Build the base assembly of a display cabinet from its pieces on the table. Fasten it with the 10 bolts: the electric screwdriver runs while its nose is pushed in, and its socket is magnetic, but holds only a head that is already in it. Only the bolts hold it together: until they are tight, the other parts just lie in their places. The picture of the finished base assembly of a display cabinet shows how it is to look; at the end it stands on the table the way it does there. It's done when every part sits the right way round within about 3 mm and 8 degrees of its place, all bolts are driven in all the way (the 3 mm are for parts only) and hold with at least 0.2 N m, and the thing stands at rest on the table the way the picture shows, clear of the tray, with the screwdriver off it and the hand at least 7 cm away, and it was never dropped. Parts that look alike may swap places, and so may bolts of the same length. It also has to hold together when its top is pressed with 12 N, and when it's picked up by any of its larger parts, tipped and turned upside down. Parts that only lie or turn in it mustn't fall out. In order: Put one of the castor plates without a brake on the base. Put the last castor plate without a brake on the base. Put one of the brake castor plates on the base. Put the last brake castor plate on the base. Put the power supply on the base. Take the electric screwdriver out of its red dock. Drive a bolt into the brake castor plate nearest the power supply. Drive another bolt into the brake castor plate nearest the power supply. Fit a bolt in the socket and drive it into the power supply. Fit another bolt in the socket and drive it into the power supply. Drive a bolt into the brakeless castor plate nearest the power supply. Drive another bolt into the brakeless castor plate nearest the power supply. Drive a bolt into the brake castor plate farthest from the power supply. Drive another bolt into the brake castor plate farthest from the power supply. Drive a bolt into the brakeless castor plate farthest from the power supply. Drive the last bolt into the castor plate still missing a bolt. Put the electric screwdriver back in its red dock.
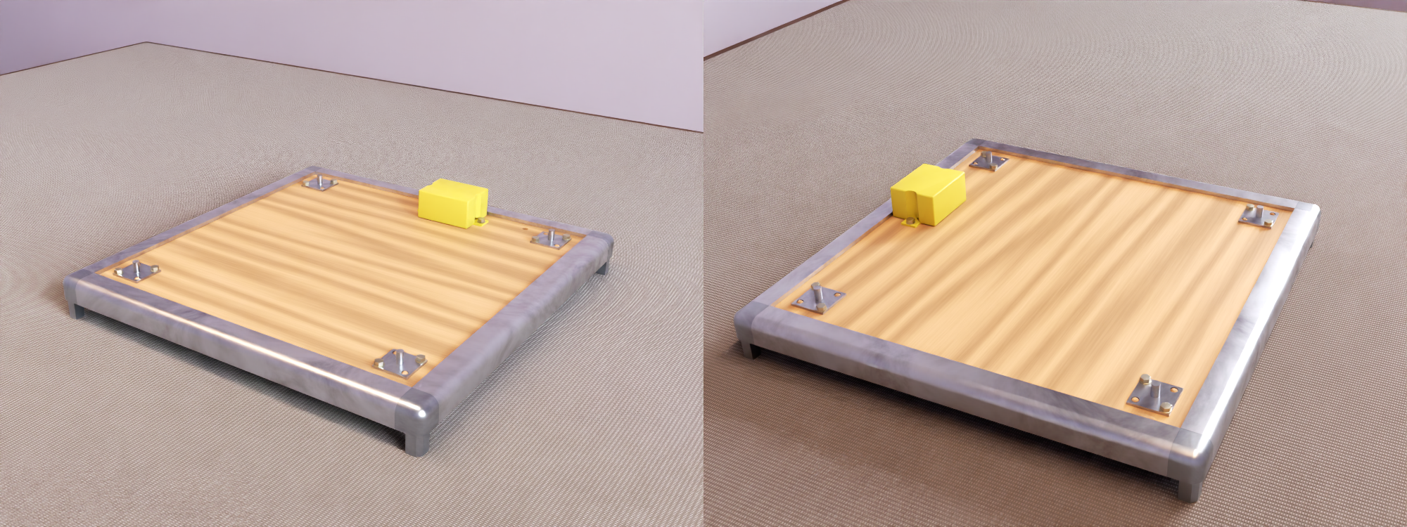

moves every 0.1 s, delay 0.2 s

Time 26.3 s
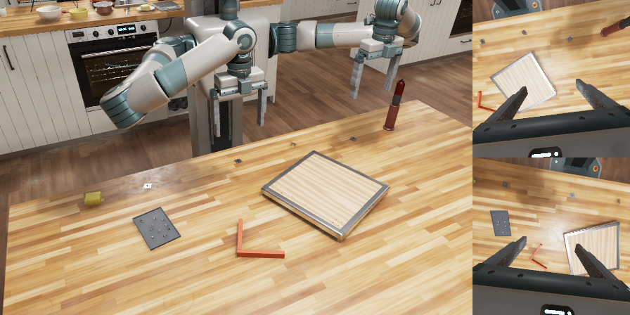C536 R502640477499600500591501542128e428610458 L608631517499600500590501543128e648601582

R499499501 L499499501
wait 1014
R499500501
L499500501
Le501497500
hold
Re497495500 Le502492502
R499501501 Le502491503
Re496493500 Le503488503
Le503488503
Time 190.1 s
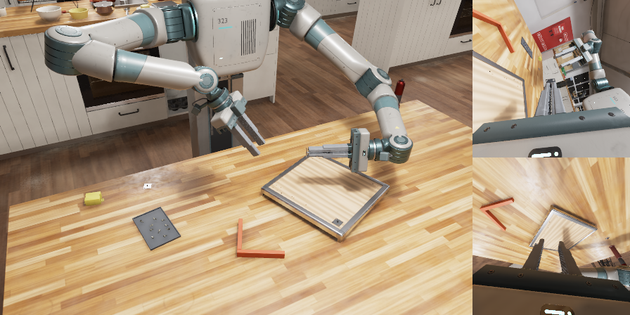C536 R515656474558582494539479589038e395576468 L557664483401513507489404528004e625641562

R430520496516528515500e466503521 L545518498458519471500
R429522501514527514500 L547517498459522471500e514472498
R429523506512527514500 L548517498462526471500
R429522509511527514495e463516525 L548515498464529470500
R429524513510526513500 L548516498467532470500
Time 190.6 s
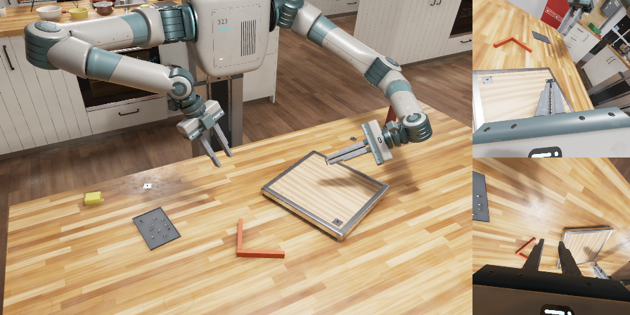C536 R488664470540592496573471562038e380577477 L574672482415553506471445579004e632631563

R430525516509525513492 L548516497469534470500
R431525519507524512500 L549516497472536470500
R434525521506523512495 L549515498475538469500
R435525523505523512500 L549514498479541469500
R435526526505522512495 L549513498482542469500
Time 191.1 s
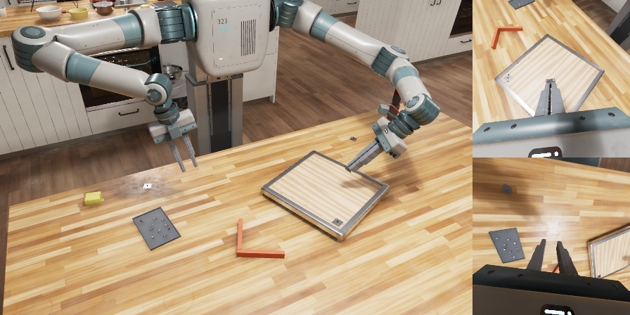C536 R461673474523597498593478529028e364584489 L593679480445583504498495600004e636621563

R436526527504522511500 L547512497487541471500
R437527529503522511497 L544512498490538473500
R444525525502519510500 L535511498494530478500
R455524520501516508500 L524511500496521484500
R468522513501511506500 L515511500498512491500
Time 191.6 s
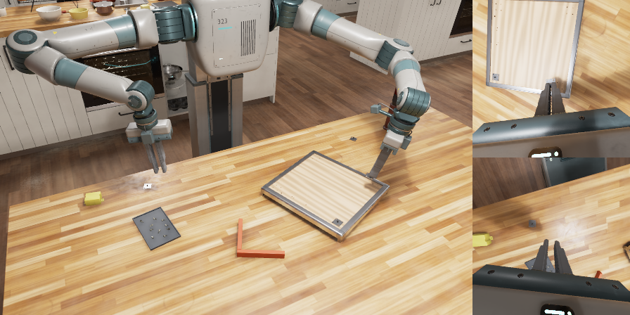C536 R436684483508600499600492499015e351591504 L611685479483599501552508585004e637615562

R480521508501507504500 L509513501499507495500
R489520505 L505515501
R495519503500502502500 L503516501500502498500
R498515502 L501512501
hold
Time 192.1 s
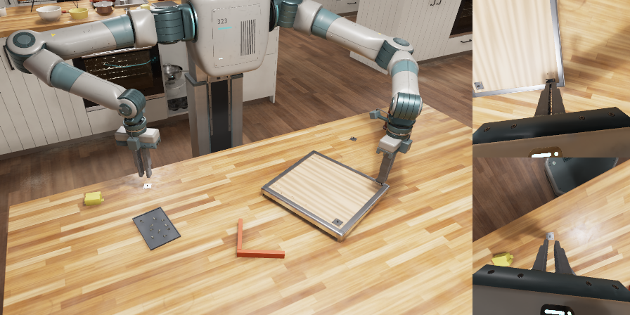C536 R423693488501600500599499483015e347594511 L618690478498600500568502573004e637615562

R500503501
L500500501
hold
hold
hold
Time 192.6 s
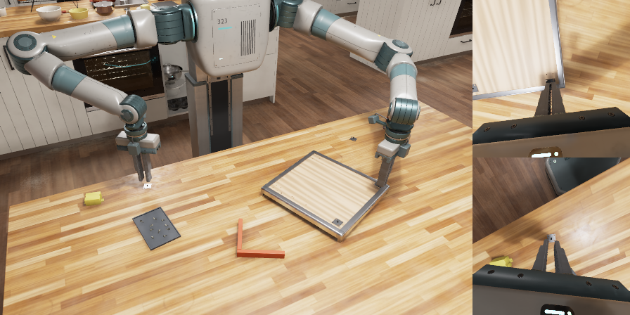C536 R422697489499600500598501482015e348594509 L618693478499600500569501573004e636616561

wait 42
R500502501 L499500503
R500507501 L498502505499500500500
R500512501 L496504507
R501514501 L495506507499499501500
R501513501 L496505506499499501500
R500509501 L497504505
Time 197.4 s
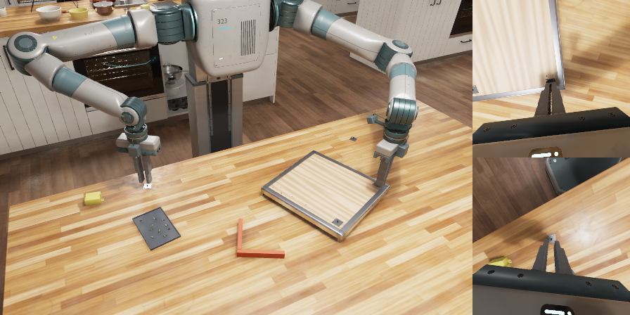C536 R422699489500600500598500482015e348594508 L618694479499600499569501573004e637616562

R500506500 L498503503
R499504501e500504500
R500503501499500500500 L499502502
R500503501 L500502501
hold
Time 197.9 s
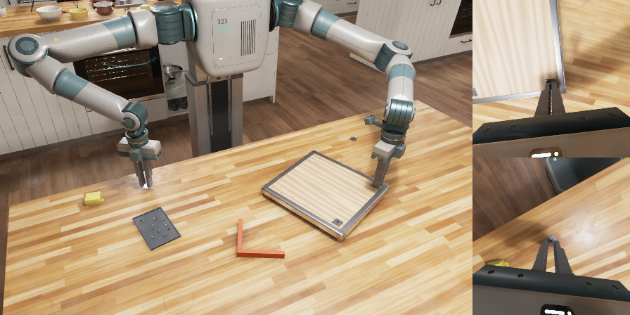C536 R422703488500600500598501482015e350595506 L616696481499600498568502573004e637618564

R500502501 L500501501
L500501501
L500502500
R501500501500500500485 L501502501
hold
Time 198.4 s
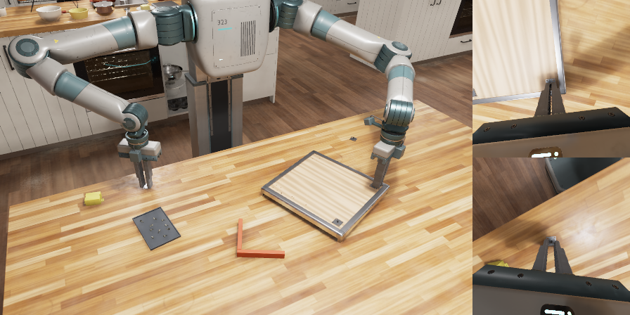C536 R422704488499600500598500482015e350596506 L616696481498600498568502573004e637618564

hold
L500501501
R500499501
L501502501
hold
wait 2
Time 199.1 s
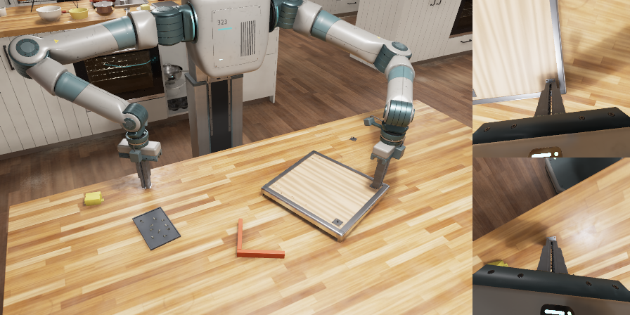C536 R422704489500600500598500482004e350596506 L616696481498600498568502573004e637619564

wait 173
R501497501 L501502501500500500514
R501490501 L501502501500500500509
R501481500
R501469501500501500500
R507463501500502500500 L500496502
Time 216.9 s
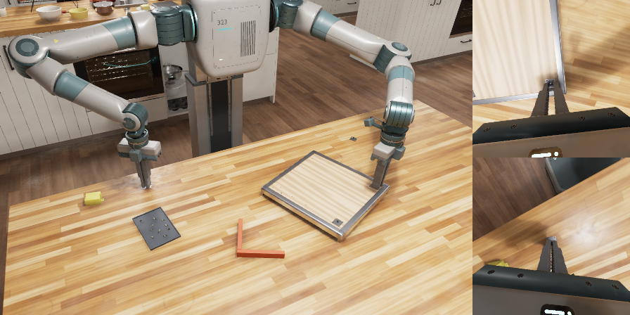C536 R422703488500600500598500482004e350596506 L616697481498600499568502573013e637619564

R522466500500505500500 L500489501
R539474496500509500500 L501480501
R554484494500512500500 L501469502
R563490493500514500500 L502466511500499500500
R567494494500515500500 L501472530500496500500
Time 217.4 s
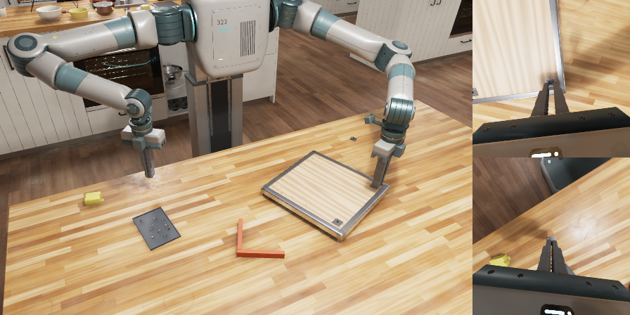C536 R429691488500600500597500476004e350594506 L616694481498600498568502573013e637618564

R569495496500516500500 L502483549500493500500
R570494496500516500500 L504493563500491500500
R572494496500516500500 L506499569500491500500
R572495496500516499500 L506502571501490500500
R572496495500516499500 L506504572501490500500
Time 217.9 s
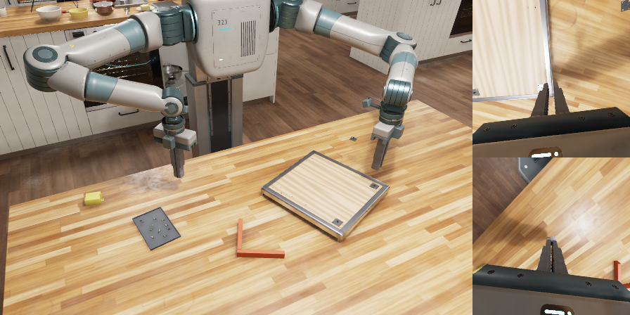C536 R455689485499600500590501457004e373594481 L617686495499600498563502578013e644613574

R570497494499516499500 L506505573501490501500
R569497494499516499500 L506505574501490501504
R569497494499516500500 L505504575501490501500e511489565
R570496494500516500500 L504503575501489500500
R572495493500516500500 L503503575501489500500
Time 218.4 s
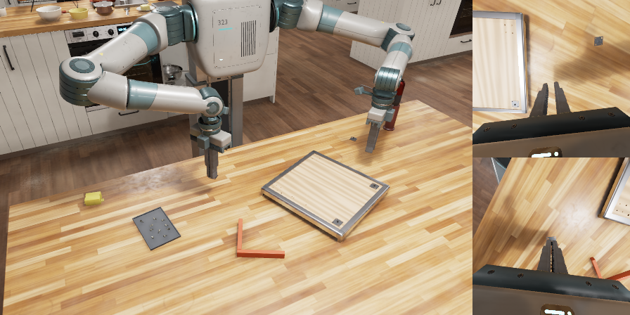C536 R482688482499600500579501439004e401596465 L620687522500600498552502585017e652612599

R572495494500516499500e572502488 L504503575501489500500
R571495493499516499500 L504503574501490500500
R568496493499515499500 L504503569501491501503
R563498494499514499500 L503506557501492501500
R553500495499512499500 L502509543501494500495
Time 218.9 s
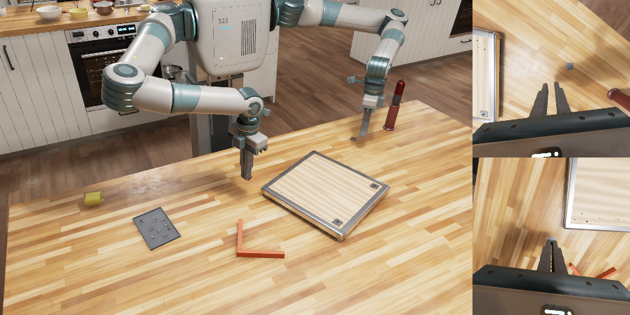C536 R507686480498600500565502424004e429597458 L622689548500600498540501591017e653606626

R539503497499509499500 L500512528501496500500
R525507498 L499514517
R514510500500503499500 L499517510500499500500
R508512501 L499516506
R504514501500501500500 L499511503
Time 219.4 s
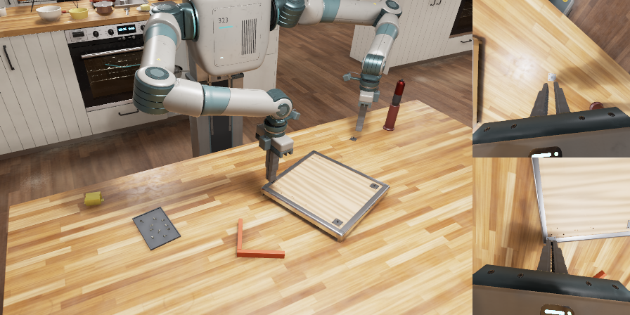C536 R528687478498600500553501415004e448600458 L623693565500600499533501594015e652601641

R502513500
R500509500
hold
hold
hold
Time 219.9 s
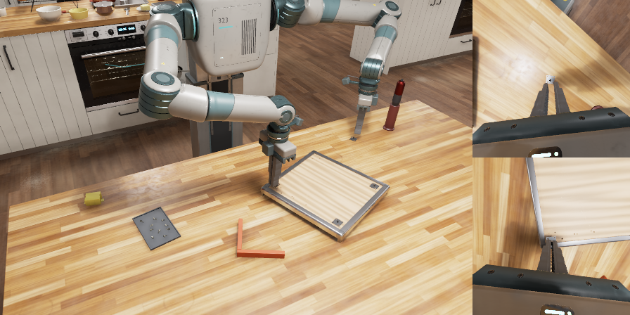C536 R530692478498600500552501414004e451603459 L623697566500600499533501595015e651602641

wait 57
R500501501 L498502500
R503503503 L498508501
R504506504 L497512501
R505506504 L497514501
R504506504499501500500 L498512501
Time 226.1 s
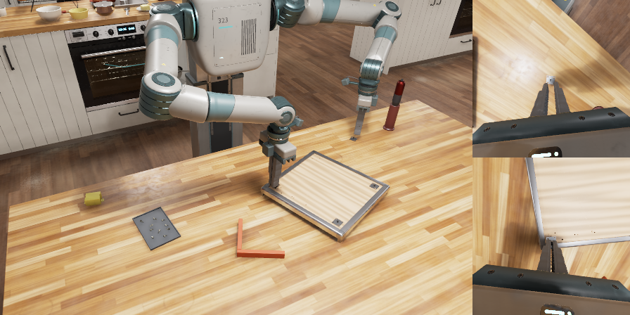C536 R530693478498600500552501414004e451604459 L622698566500600499533501594015e651602641

L498508500
R501502501 L499505499
R500502500500500500500 L498504499
R500502500 L498503500
L498503501
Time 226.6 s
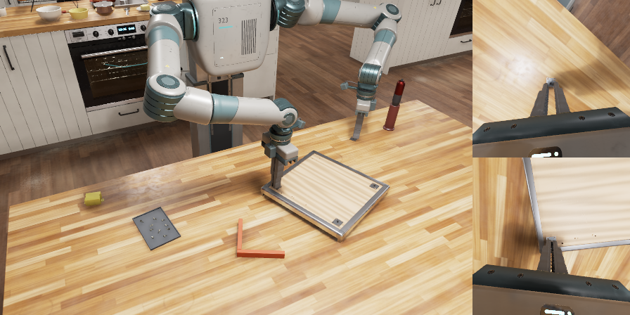C536 R532695479498600499551500414004e453605460 L622703566500600499533501594015e651604640

R500501501 L499503501
R499501501 L499503501
R499502500
L499501501
L499500500500500500485
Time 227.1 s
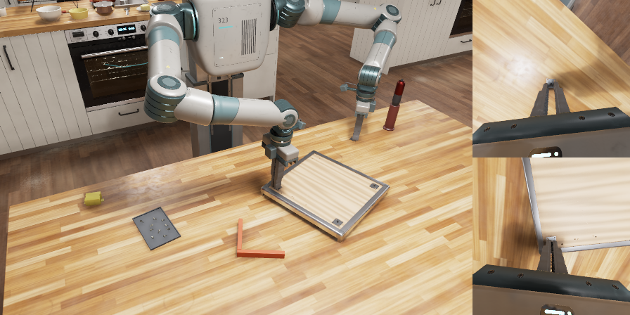C536 R532696479498600500551501414004e454606460 L622704566500600499533501595015e651605639

R500501501
R499501501 L499499500
hold
hold
R499502501
hold
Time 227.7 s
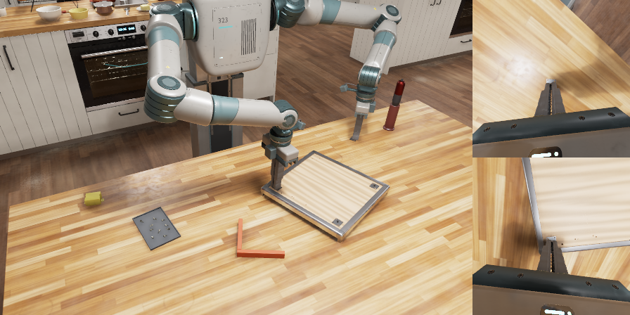C536 R532696479498600499551501414004e454606460 L622705566499600499533501594004e651605639

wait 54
R499502500500500500515 L499496500
R499502500500500500509 L499490500
L499479500500499499500
L499467500
R499495501 L495462497501493500500
R499489501 L488465491501481500500
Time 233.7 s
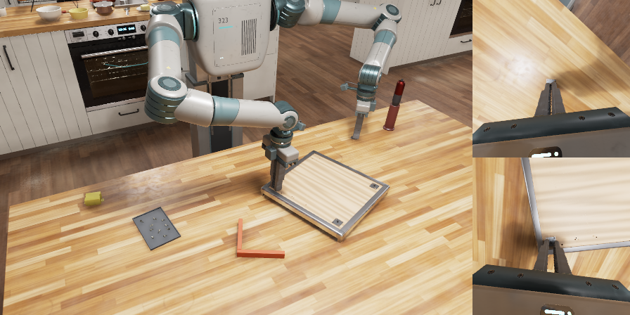C536 R532697479498600500551501414013e454606460 L622702566500600499533501595004e651605640

R499479501e500485498 L479475484501468500500
R497469500 L471484478500456500500
R488465499500500500503 L466491475500449500500
R471471499500501500500 L465494475500446500500
R454481498500503500500 L464496475500444500500e502522456
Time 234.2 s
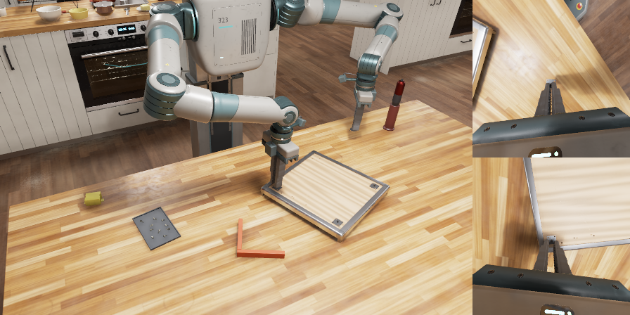C536 R532692479498600499551500414013e454603459 L617691562500600500506500600004e652604636

R440491498500504500500e443492497 L463496475500444500500
R433497498500505500505 L463496474500444500500
R430499498500504500500 L463495473500444500500
R429501498501505500503 L464496473500444500500
R428502498501504500500 L465496473500443500500
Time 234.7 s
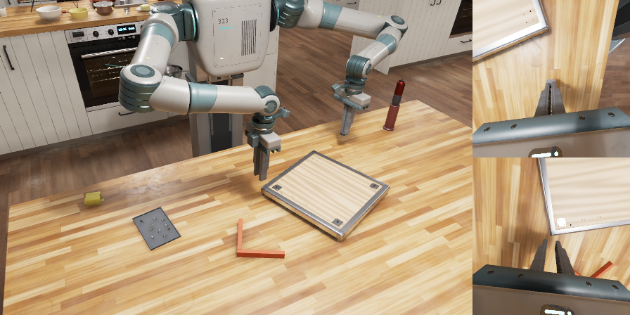C536 R516685478498600499548500412021e437597458 L604689552500600501437500578004e653612620

R427501497501505500503e426497516 L466496474500443499500
R426501497500505500500 L465496474500443499500
R427500497500505500500 L465496474499444499500
R428500497500504500500 L464496473499444500500e482523452
R428501497500504500505 L465496473500444500500
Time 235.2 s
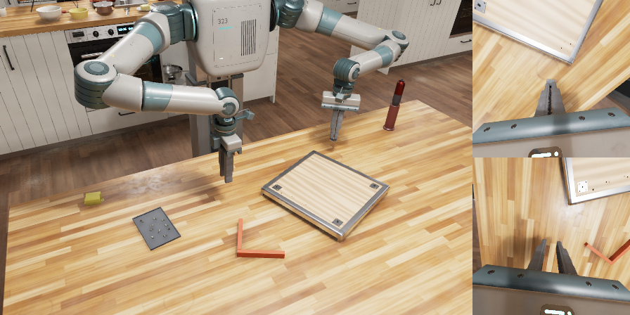C536 R488686477499600500543500410027e408597462 L590688542500600501401500513004e649622602

R427501497500504501500e430494539 L465496473500443500500
R427501497500505501503 L466497474500445500500
R427501497500505501500 L467498476500448499500e479511457
R428502498500505500503 L472502480500456499500
R428501498500504500500 L480504486500468499500e488505473
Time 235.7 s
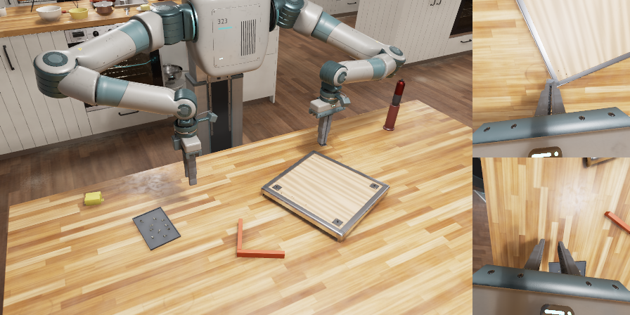C536 R460686475499600499537500407035e379595476 L576687530499600501419500442004e642630584

R429500497500504500500 L487507492500480500500
R429500496500504500500 L493510496499488500500
R429500496500505500505 L496512498
R428500496500505501500 L497514499499496500500
R427500496500505501503 L498513499
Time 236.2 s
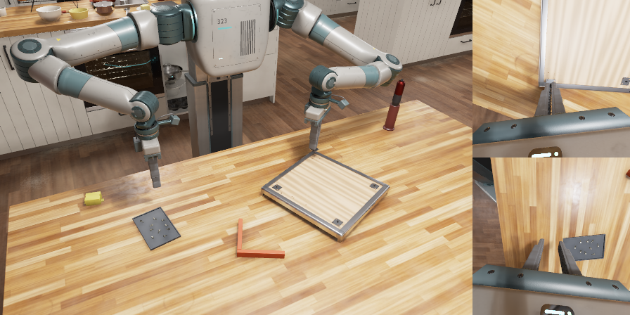C536 R432687473500600500532500405038e355594498 L568689524500600501450501413004e636633574

R427499497500505501500
R428499498500505500503e474499555
R429499498500504500500
R435501498500504500500
R446504498e489500532
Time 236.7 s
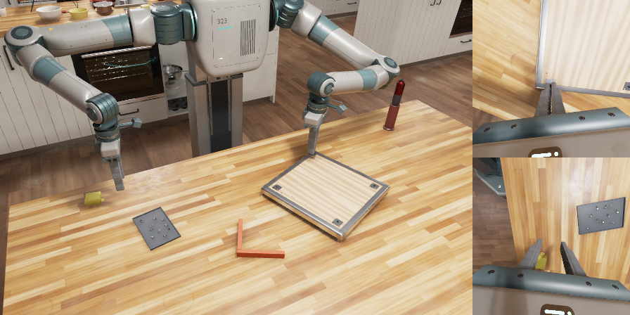C536 R404687471500600500526500403049e341592521 L567693524500600501453501412004e635636574

R460508499500503501500 L501499501e500496501
R474512500e497502510
R485514501499501501505 Le500496501
R492517501e500505499
R497514501499500500496
